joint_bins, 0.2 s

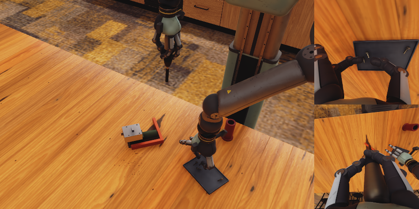R joints 117 48 -119 143 -72 1 92, 353 -214 1097, 4 -1 -100, 1 100 -1, 26, tips 0 -10 144, 23 3 146, 0 33 146, -23 0 144. L joints 67 8 -114 66 -55 -8 30, 493 35 781, -2 -5 -100, 49 87 -5, 14, tips 0 17 129, 23 -100 131, 0 -15 131, -23 -103 129. Torso joints 884. Base. Camera 1121 245 1679, -61 -39 -69, -54 84 0

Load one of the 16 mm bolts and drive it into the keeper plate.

128 128 128 128 128 128 128 21 128 128 128 128 128 128 128 128 128 128 128 128 127 127 127 125 129 128 126 4 128 124 126 128 132 132 128 135 125 128 132 131 128 128 128 128
